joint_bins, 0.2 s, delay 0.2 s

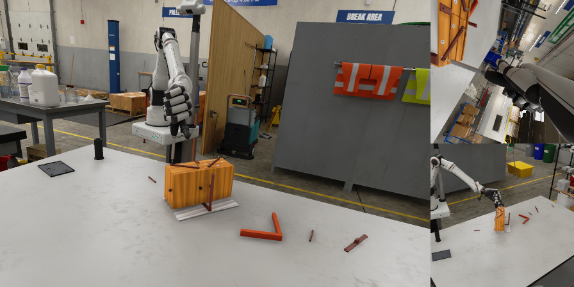R joints -56 19 107 52 -35 -102, 586 548 322, 95 -4 -31, 6 100 5, 0, tips 91 136 113, 31 55 103, 8 51 79, -17 53 70, -42 61 68. Torso joints 478. Base. Camera 1132 1136 503, -80 -52 -30, -56 82 10

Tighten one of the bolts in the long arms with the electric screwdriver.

128 129 128 126 127 130 0 128 128 128 128 128 128 128 128 128 128 128 128 128 128 128 128 128 128 128
